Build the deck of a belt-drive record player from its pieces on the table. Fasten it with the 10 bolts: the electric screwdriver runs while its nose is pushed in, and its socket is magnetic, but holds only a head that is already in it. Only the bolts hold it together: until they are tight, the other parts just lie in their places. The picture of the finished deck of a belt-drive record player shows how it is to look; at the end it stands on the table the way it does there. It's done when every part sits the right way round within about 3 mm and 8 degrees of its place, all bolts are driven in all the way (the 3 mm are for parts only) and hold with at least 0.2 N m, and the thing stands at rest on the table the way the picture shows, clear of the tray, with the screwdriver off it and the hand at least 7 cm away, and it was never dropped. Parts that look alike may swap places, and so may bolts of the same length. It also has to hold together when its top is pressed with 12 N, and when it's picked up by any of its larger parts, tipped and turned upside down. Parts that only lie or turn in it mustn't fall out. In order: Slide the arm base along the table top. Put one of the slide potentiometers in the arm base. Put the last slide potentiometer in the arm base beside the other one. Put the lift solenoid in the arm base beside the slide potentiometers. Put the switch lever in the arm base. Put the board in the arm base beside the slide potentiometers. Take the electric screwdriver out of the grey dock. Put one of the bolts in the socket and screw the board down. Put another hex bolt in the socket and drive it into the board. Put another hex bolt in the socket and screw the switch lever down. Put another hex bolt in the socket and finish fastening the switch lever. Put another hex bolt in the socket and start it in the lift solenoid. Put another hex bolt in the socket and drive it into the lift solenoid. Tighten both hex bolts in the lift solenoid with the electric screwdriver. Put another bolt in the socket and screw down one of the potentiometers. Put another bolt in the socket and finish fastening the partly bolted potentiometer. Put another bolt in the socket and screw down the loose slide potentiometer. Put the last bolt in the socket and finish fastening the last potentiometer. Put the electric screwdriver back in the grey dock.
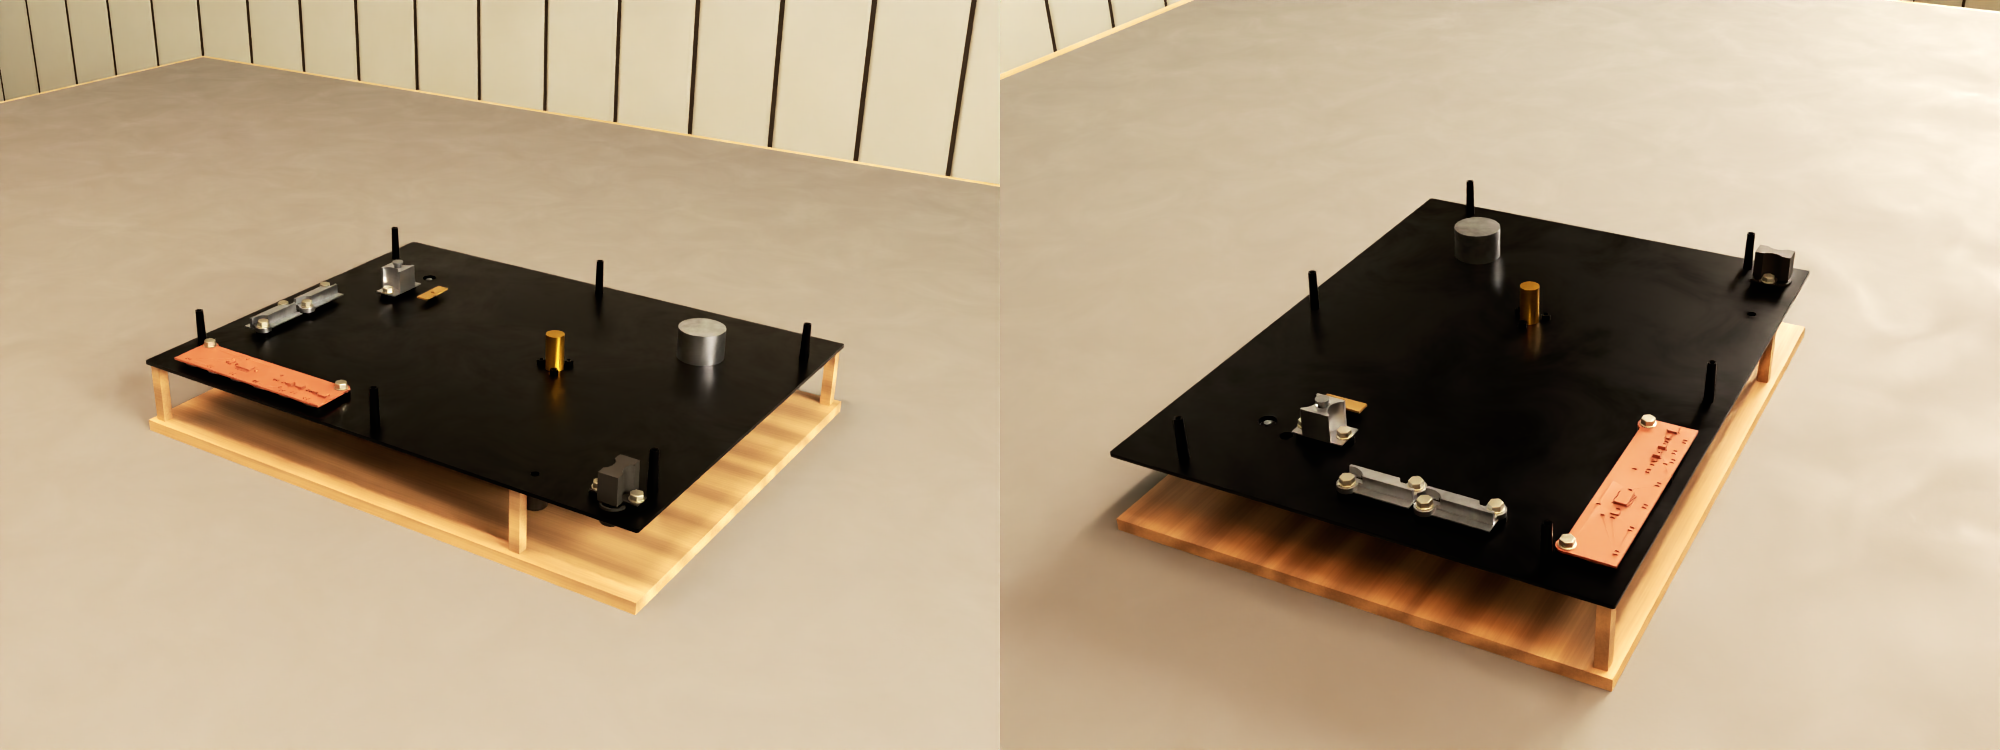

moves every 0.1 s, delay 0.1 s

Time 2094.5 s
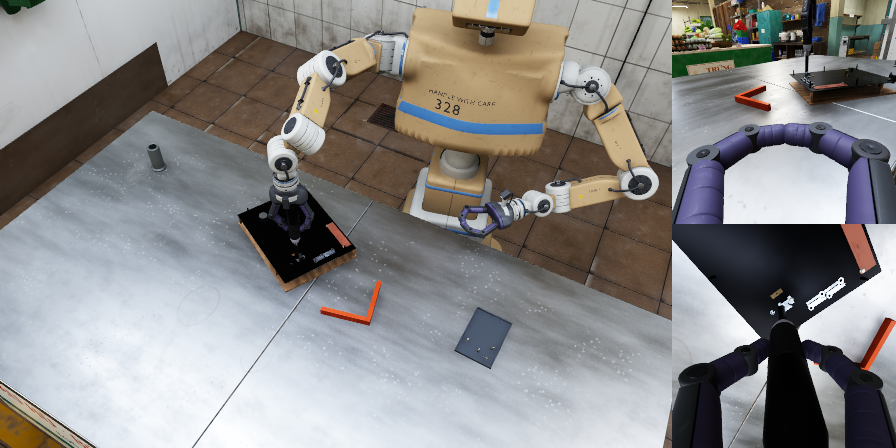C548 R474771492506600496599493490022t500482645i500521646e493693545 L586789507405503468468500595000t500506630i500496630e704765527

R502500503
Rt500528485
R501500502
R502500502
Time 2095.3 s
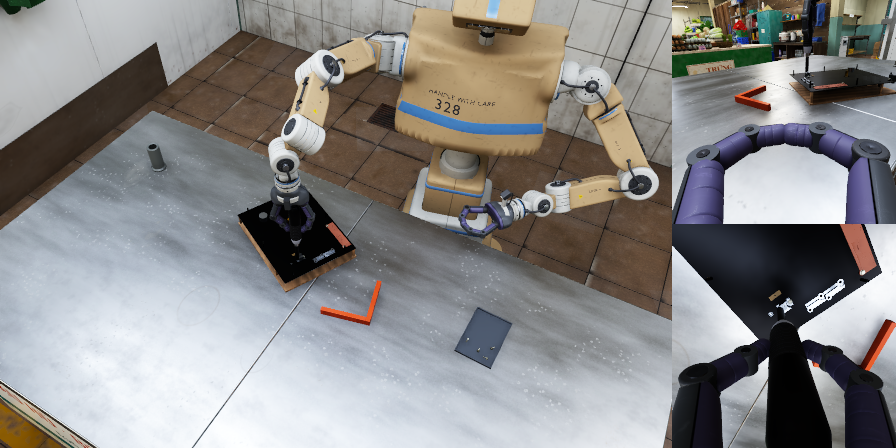C548 R475772492506600496599493490022t500482644i500521646e492694546 L586789507405503468468500595000t500506630i500496630e704765527

hold
hold
hold
hold
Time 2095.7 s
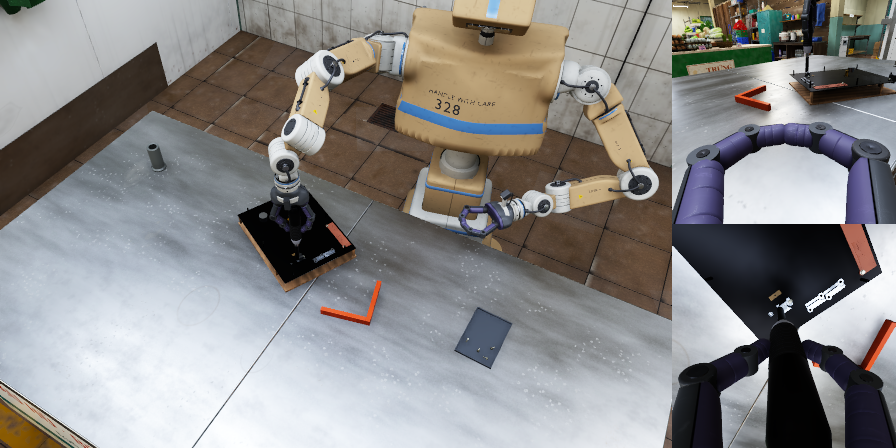C548 R475772492506600496599493490022t500482644i500521646e492694546 L586789507405503468468500595000t500506630i500496630e704765527

hold
hold
Ri500459478
hold
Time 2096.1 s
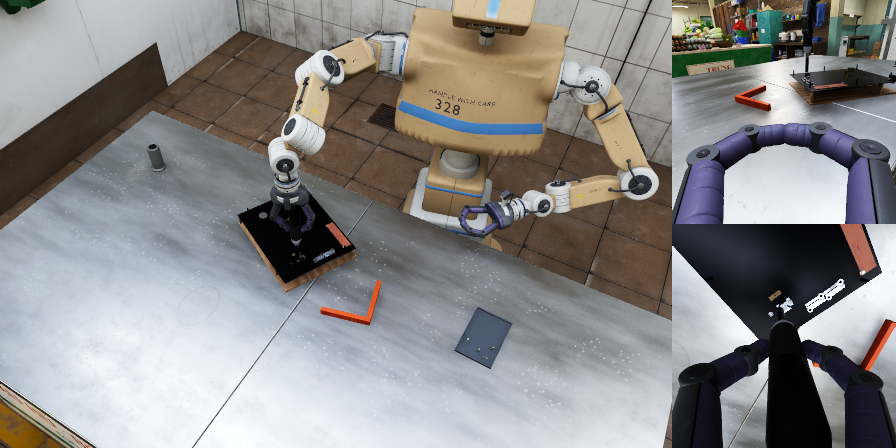C548 R475772492506600496599493490022t500482644i500521646e492694546 L586789507405503468468500595000t500506630i500496630e704765527

hold
hold
hold
hold
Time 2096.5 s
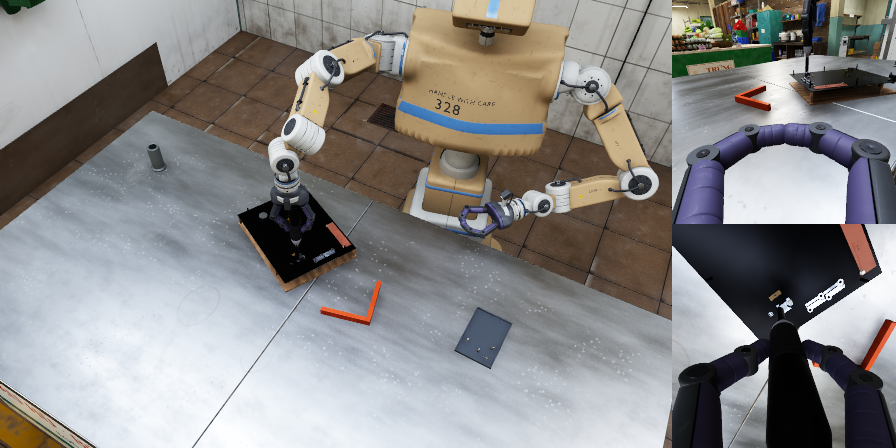C548 R475772492506600496599493490022t500482644i500521646e492694546 L586789507405503468468500595000t500506630i500496630e704765527

hold
hold
hold
hold
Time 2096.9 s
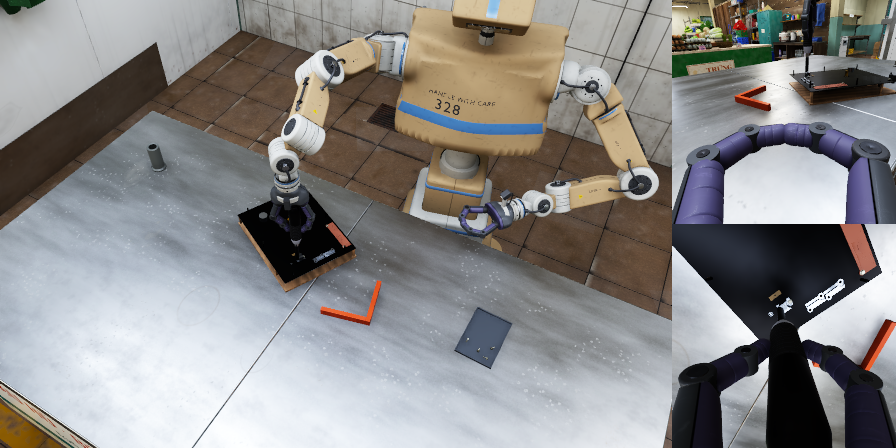C548 R475772492506600496599493490022t500482644i500521646e492694546 L586789507405503468468500595000t500506630i500496630e704765527

hold
hold
hold
hold
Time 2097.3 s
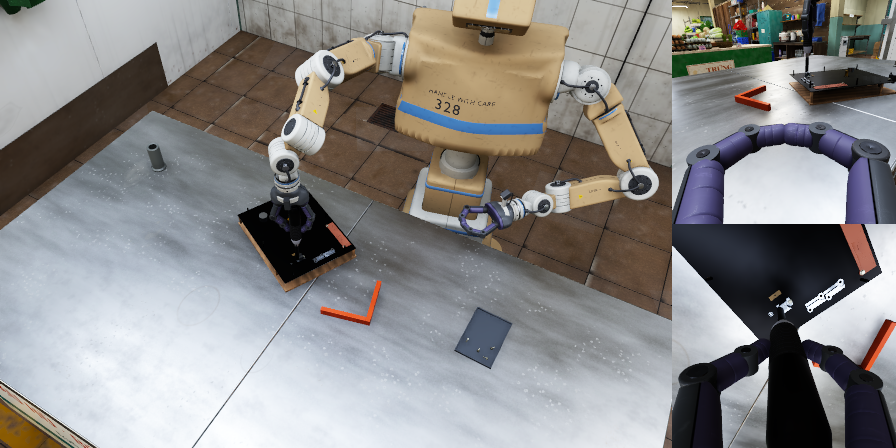C548 R475772492506600496599493490022t500482644i500521646e492694546 L586789507405503468468500595000t500506630i500496630e704765527

hold
hold
hold
hold
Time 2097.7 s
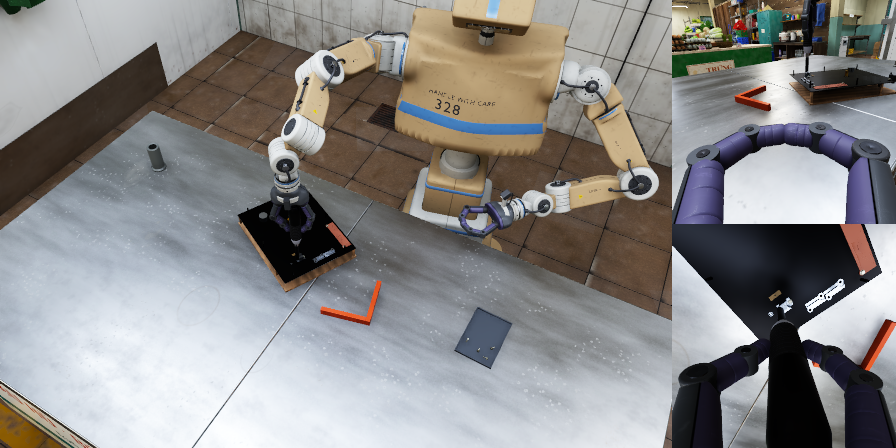C548 R475772492506600496599493490022t500482644i500521646e492694546 L586789507405503468468500595000t500506630i500496630e704765527

hold
hold
hold
hold
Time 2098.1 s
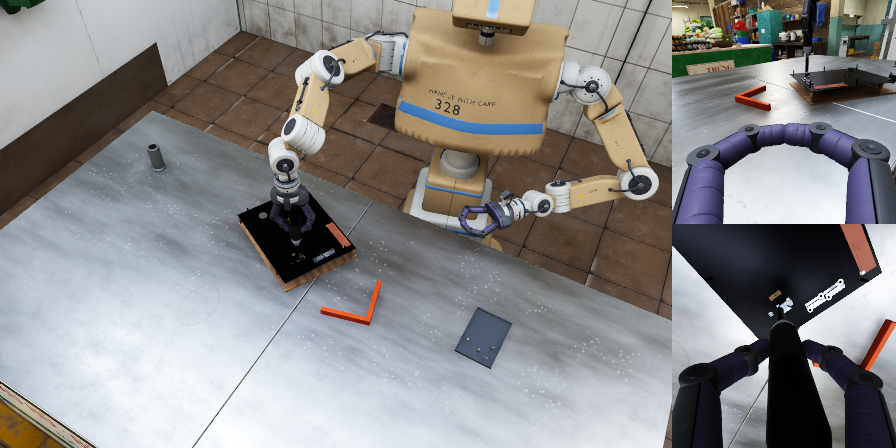C548 R475772492506600496599493490022t500482644i500521646e492694546 L586789507405503468468500595000t500506630i500496630e704765527

hold
hold
R501498502500497500500
R500499502500491500500
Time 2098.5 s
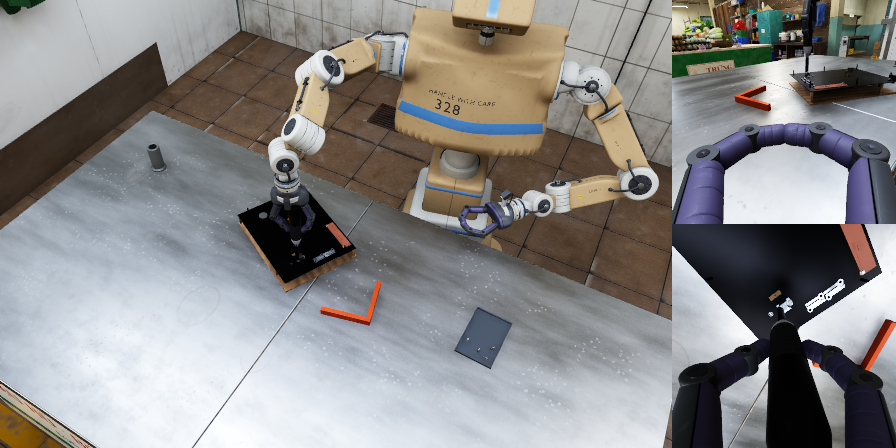C548 R475772492506600496599493490022t500482644i500521647e492694546 L586789507405503468468500595000t500506630i500496630e704765527

R500500502500486500500
R500500502500484500500
R501499501500489500500
R501499502500503501500
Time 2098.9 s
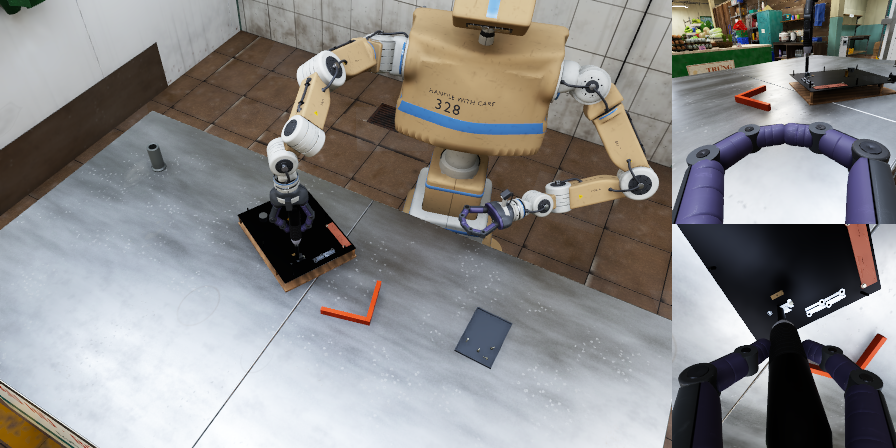C548 R474772492508600497599493510022t500482644i500521646e494694545 L586789507405503468468500595000t500506630i500496630e704765527

R500499502500514501500
R500498502500518500500
R501497502500519500500
R502497503500519500500
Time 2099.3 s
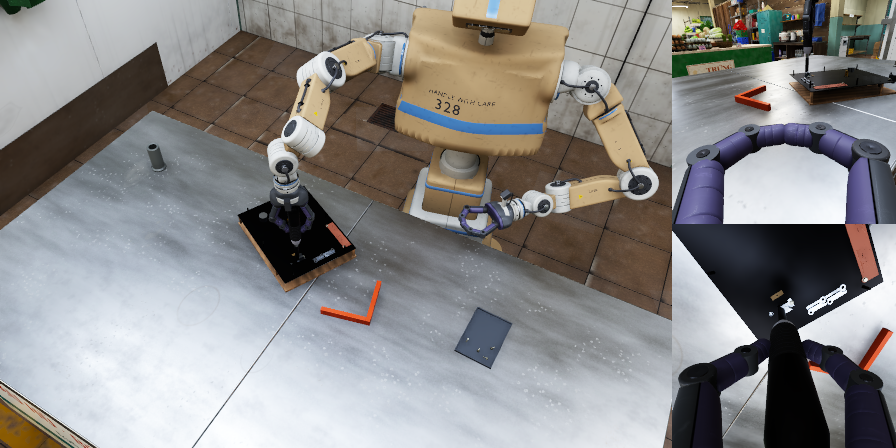C548 R475772492507600496599493492022t500482644i500521647e493695545 L586789507405503468468500595000t500506630i500496630e704765527

R502497503500518500500
R502497503500514500500
hold
R502497503500494501500
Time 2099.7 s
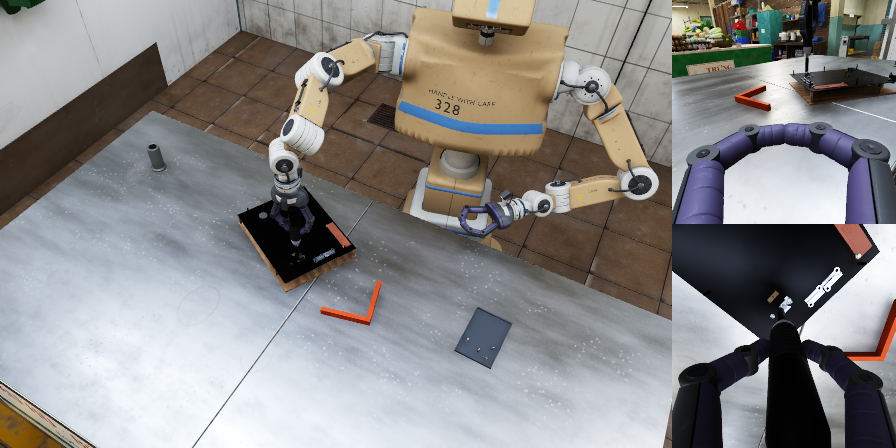C548 R475772492506600495595493469022t500482644i500521647e492695546 L586789507405503468468500595000t500506630i500496630e704765527

R501498503500485501500
R501498502500484500500
R501498502500488500500
R501498503500493500500
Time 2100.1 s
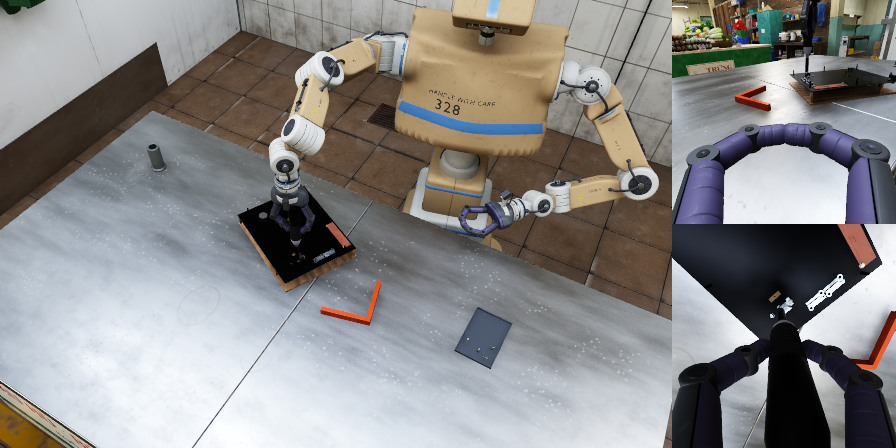C548 R475773492506600496599493487022t500482644i500521647e493695545 L586789507405503468468500595000t500506630i500496630e704765527

hold
hold
R501498502
hold
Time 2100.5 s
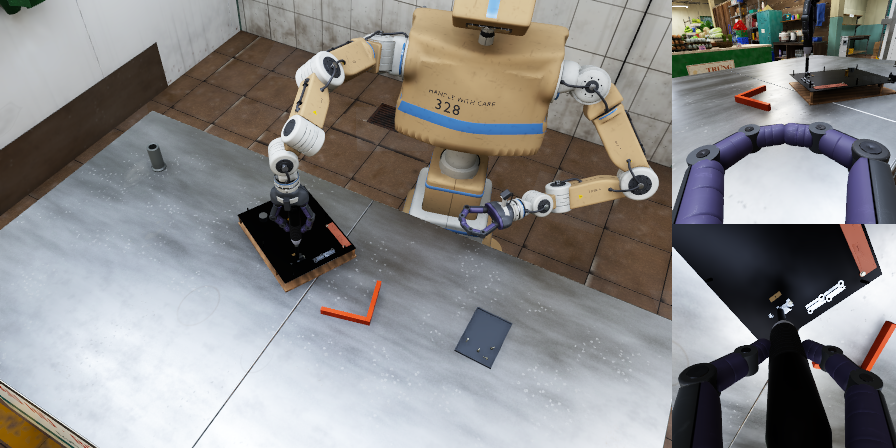C548 R475772493507600496599493491022t500482644i500521647e492694545 L586789507405503468468500595000t500506630i500496630e704765527

hold
hold
hold
hold
hold
hold
hold
hold
hold
hold
hold
hold
hold
hold
hold
hold
hold
hold
hold
Ri500459477
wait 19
Rt500527486
hold
hold
hold
hold
hold
hold
hold
hold
hold
hold
hold
hold
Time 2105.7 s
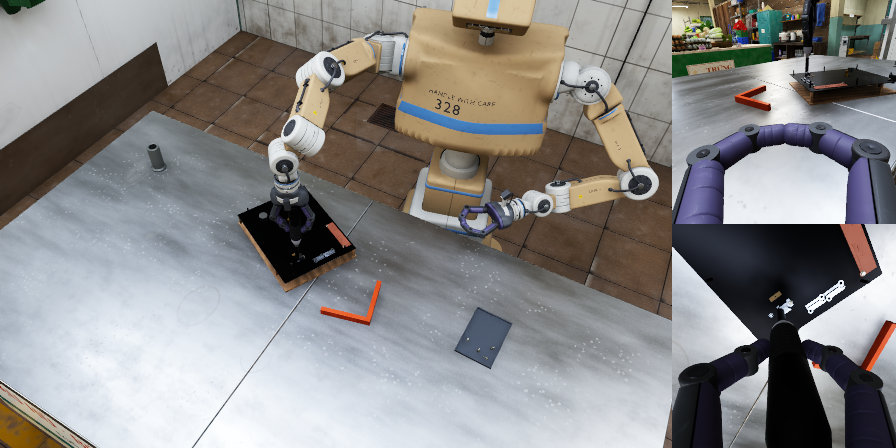C548 R475773492507600497599493490022t500482644i500521647e493694545 L586789507405503468468500595000t500506630i500496630e704765527

hold
hold
hold
hold
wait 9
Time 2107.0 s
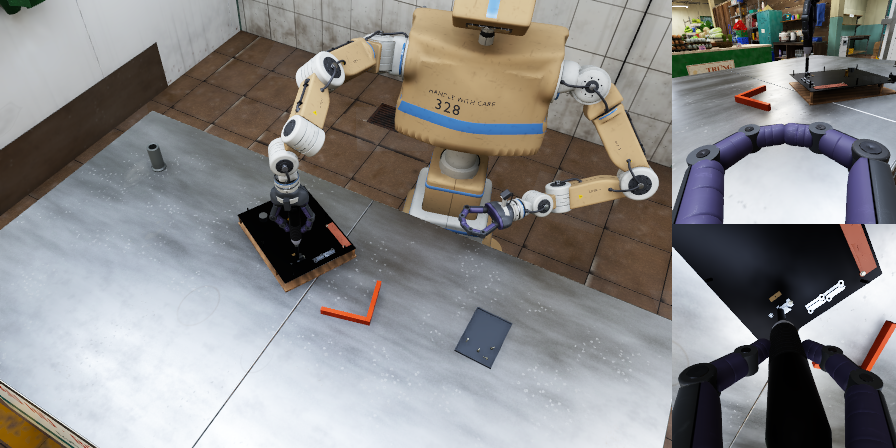C548 R475773492507600497599493490022t500482644i500521647e493694545 L586789507405503468468500595000t500506630i500496630e704765527

hold
hold
hold
hold
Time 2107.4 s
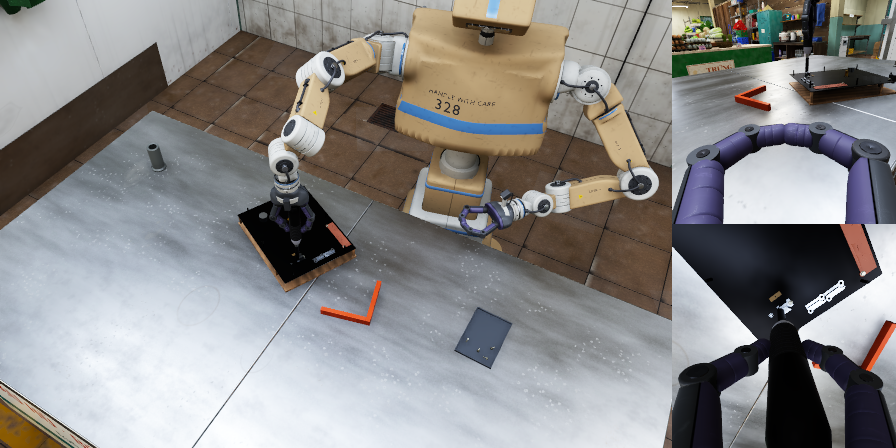C548 R475773492507600497599493490022t500482644i500521647e493694545 L586789507405503468468500595000t500506630i500496630e704765527

hold
Ri500458477
hold
hold
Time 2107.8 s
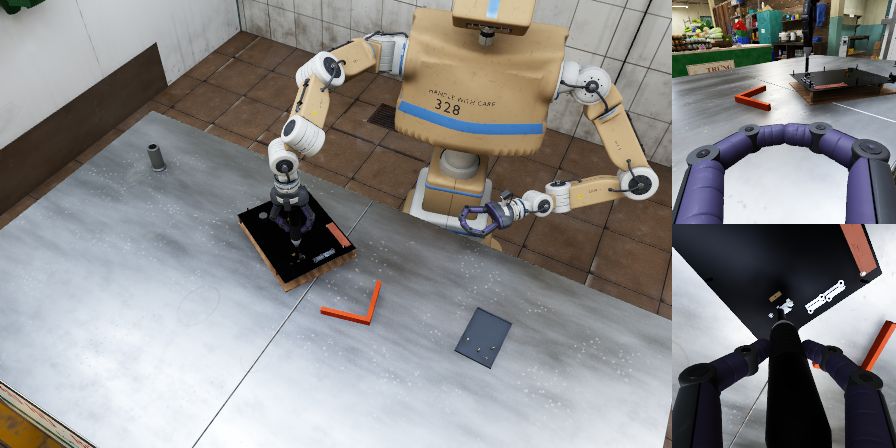C548 R475773492507600497599493490022t500482644i500521647e493694545 L586789507405503468468500595000t500506630i500496630e704765527

hold
hold
hold
hold
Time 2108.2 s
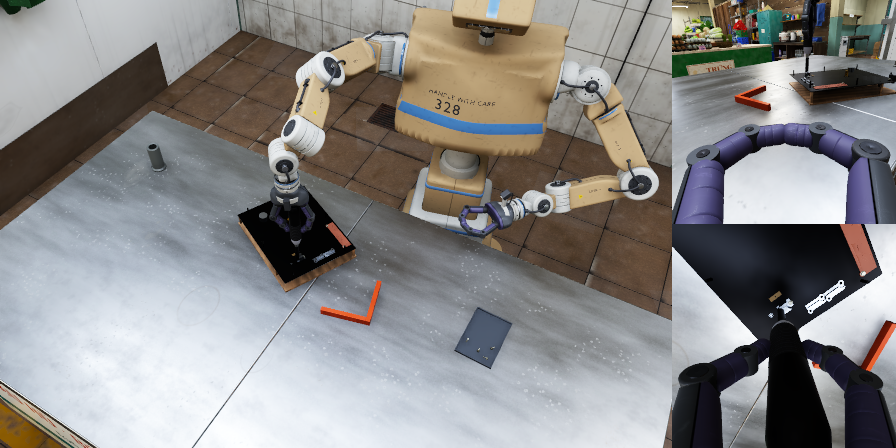C548 R475773492507600497599493490022t500482644i500521647e493694545 L586789507405503468468500595000t500506630i500496630e704765527

hold
R501499502
R501500502500500501500
R502500502500500504500
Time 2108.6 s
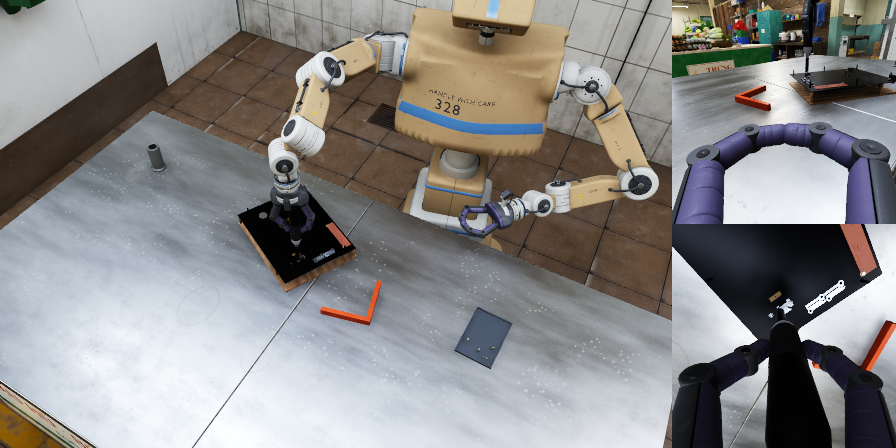C548 R475773492507600496599493490022t500482644i500521647e493695545 L586789507405503468468500595000t500506630i500496630e704765527

R502500502500500505500t500518492i500471487
R501500502500500504500t500504498i500492498
Rt500499500i500501500
Rt500497500i500503500
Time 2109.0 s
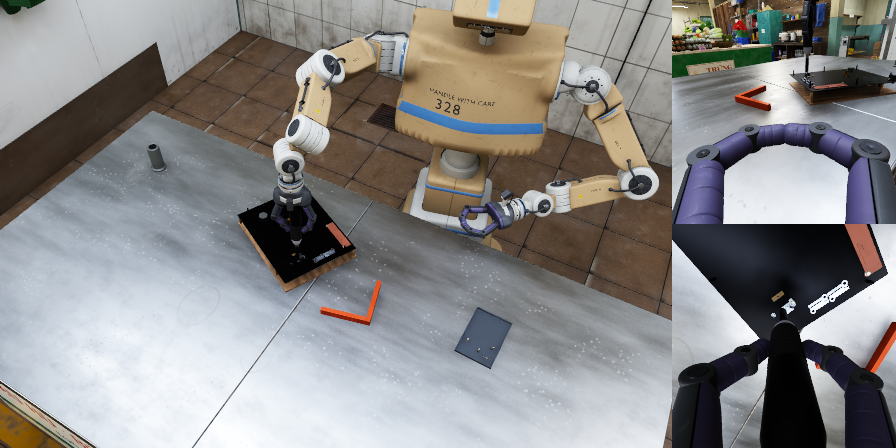C548 R475773492501600497600498490024t500481645i500522647e492694546 L587789507405503468468500595000t500506630i500496630e704765527

Rt500495500i500505500
Rt500493501i500504500
Ri500503500
Ri500501500
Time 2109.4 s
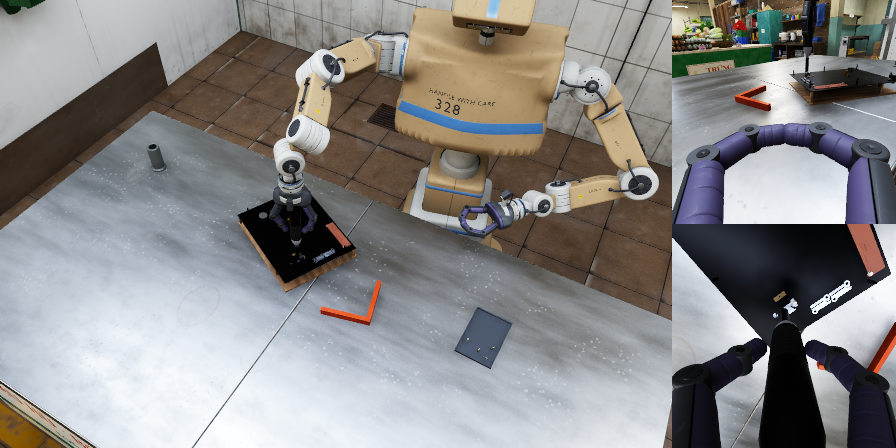C548 R475773492501600497600499490035t500475645i500527647e492694546 L586789507405503468468500595000t500506630i500496630e704765527

hold
hold
hold
hold
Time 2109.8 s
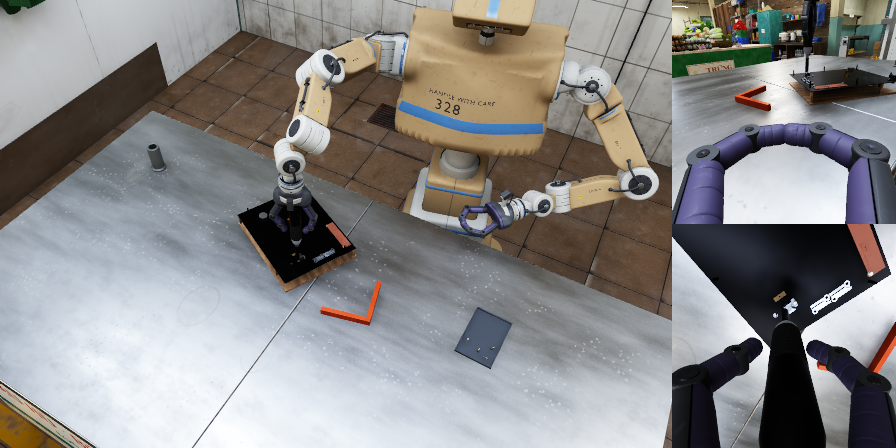C548 R475773492501600497600499490037t500473646i500527647e492694546 L586789507405503468468500595000t500506630i500496630e704765527

hold
hold
R500499502
hold
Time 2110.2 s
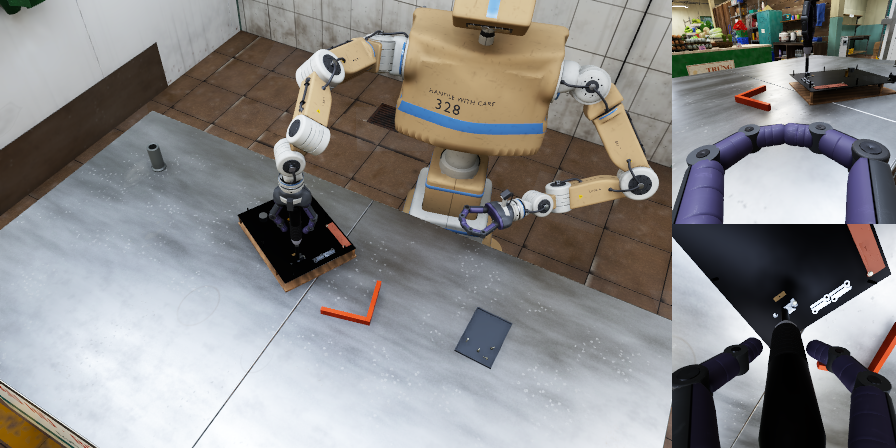C548 R475773492501600497600499490037t500473646i500527647e492694546 L586789507405503468468500595000t500506630i500496630e704765527

hold
hold
hold
hold
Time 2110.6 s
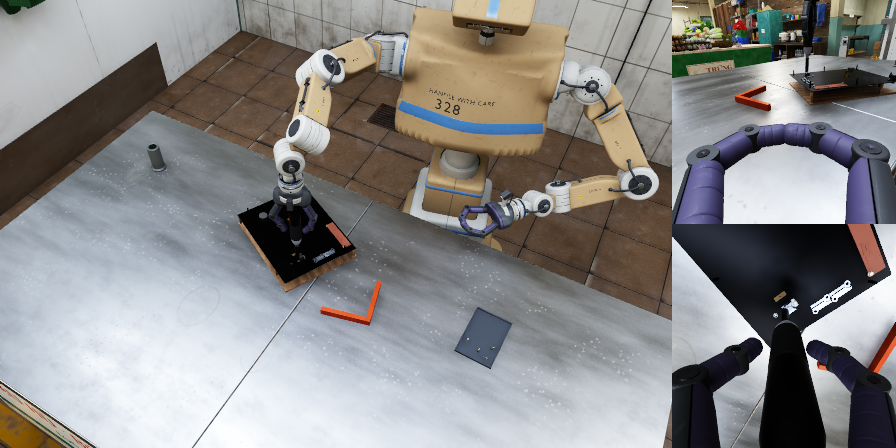C548 R475773492501600497600499490037t500473646i500527647e492694546 L586789507405503468468500595000t500506630i500496630e704765527

hold
hold
hold
hold
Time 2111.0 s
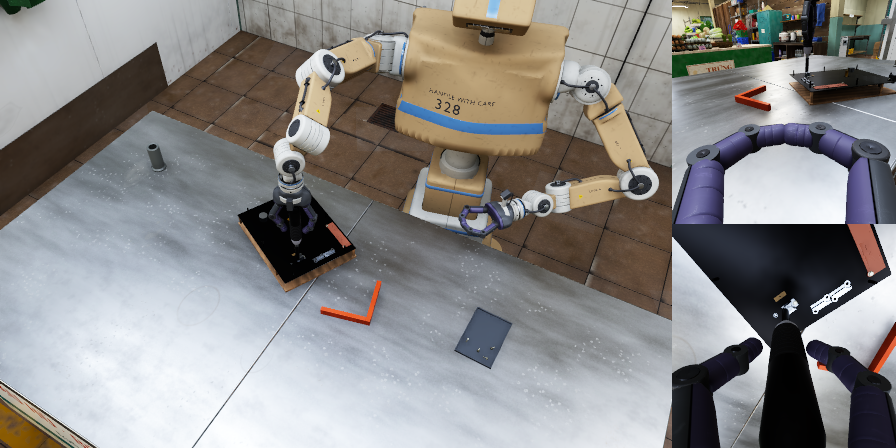C548 R475773492501600497600499490037t500473646i500527647e492694546 L586789507405503468468500595000t500506630i500496630e704765527

hold
hold
hold
hold
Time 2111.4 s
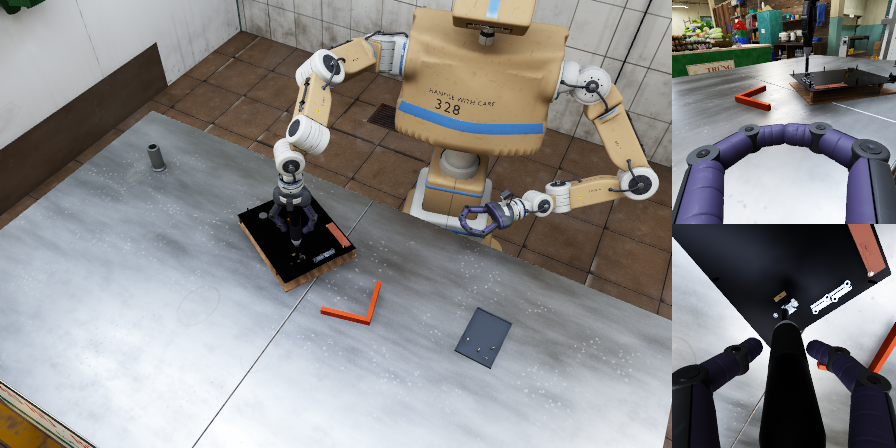C548 R475773492501600497600499490037t500473646i500527647e492694546 L586789507405503468468500595000t500506630i500496630e704765527

hold
hold
hold
hold
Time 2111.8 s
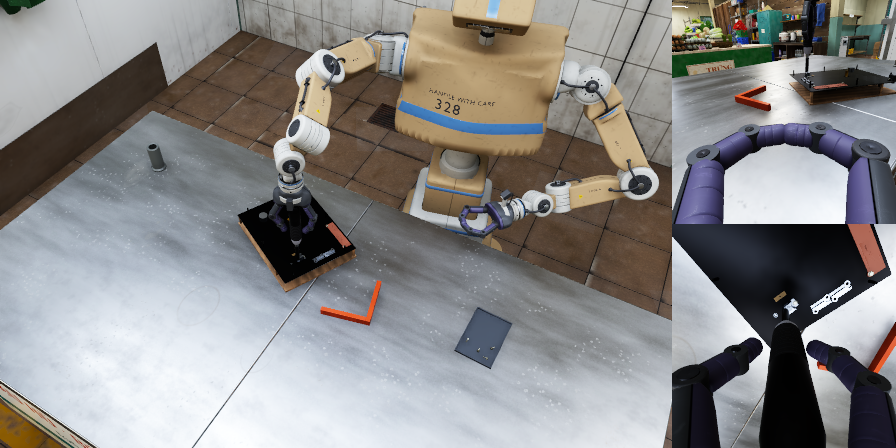C548 R475773492501600497600499490037t500473646i500527647e492694546 L586789507405503468468500595000t500506630i500496630e704765527

hold
hold
hold
hold
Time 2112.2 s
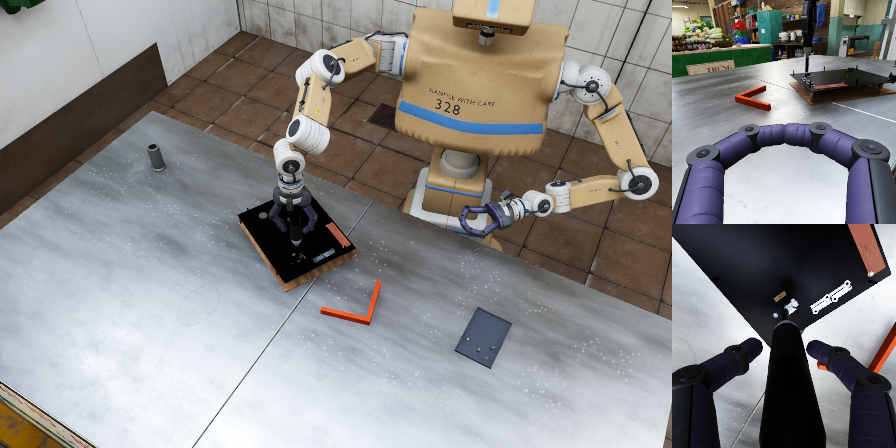C548 R475773492501600497600499490037t500473646i500527647e492694546 L586789507405503468468500595000t500506630i500496630e704765527

hold
hold
hold
hold
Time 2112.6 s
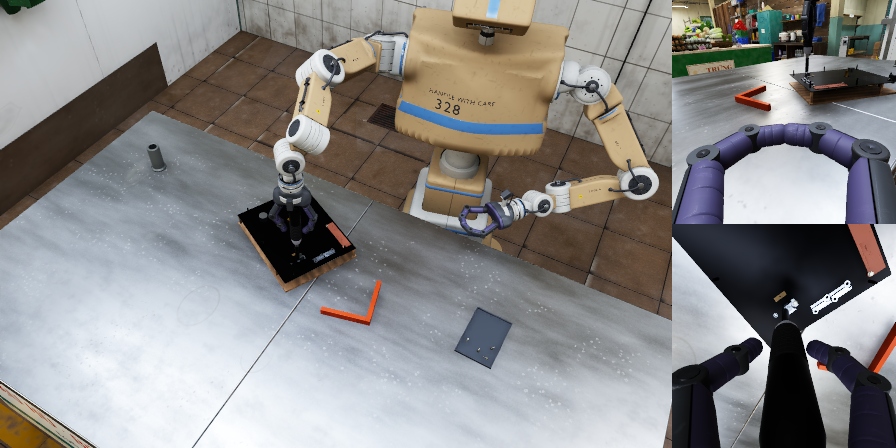C548 R475773492501600497600499490037t500473646i500527647e492694546 L586789507405503468468500595000t500506630i500496630e704765527

hold
hold
hold
hold
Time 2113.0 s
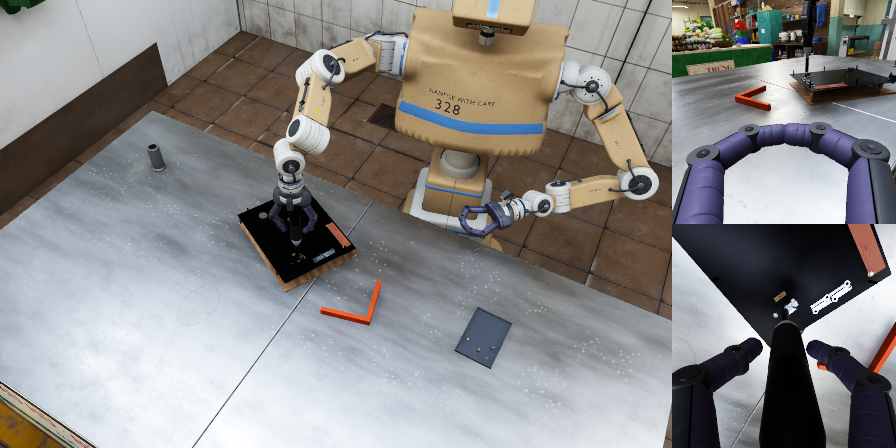C548 R475773492501600497600499490037t500473646i500527647e492694546 L586789507405503468468500595000t500506630i500496630e704765527

hold
hold
hold
hold
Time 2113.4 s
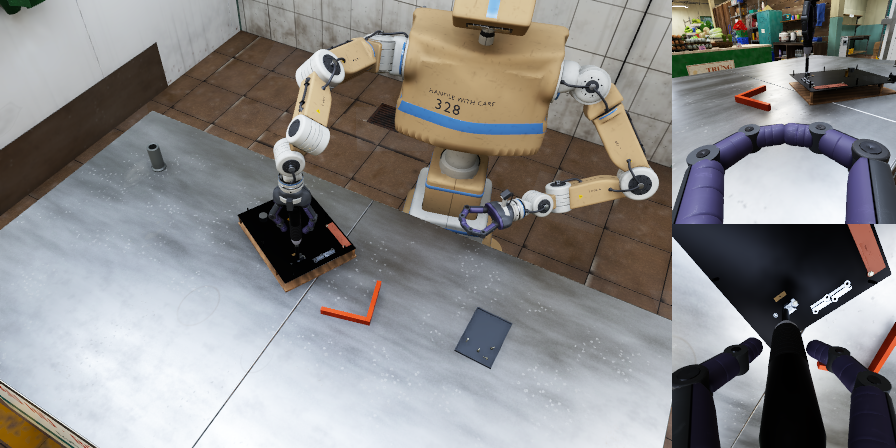C548 R475773492501600497600499490037t500473646i500527647e492694546 L586789507405503468468500595000t500506630i500496630e704765527

hold
hold
hold
hold
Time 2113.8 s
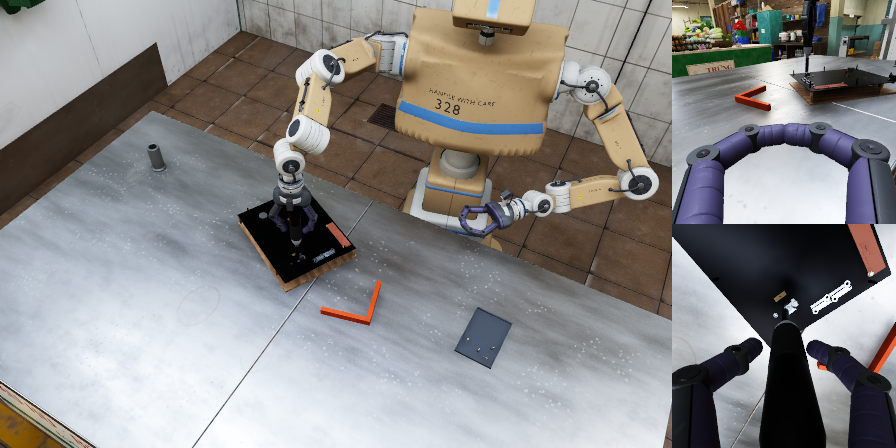C548 R475773492501600497600499490037t500473646i500527647e492694546 L586789507405503468468500595000t500506630i500496630e704765527

hold
hold
hold
hold
